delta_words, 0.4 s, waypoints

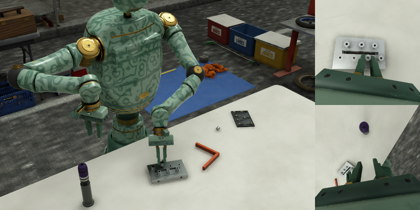R -255 840 1120, 0 100 0, -94 0 35, 32. L 6 1079 1223, 4 83 -55, -100 0 -6, 15. Base. Camera 1132, -1 54 84, 100 1 0

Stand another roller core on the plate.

R right 1 up 1 L down 4 away 1 tipaway 0 close 15 B500500501
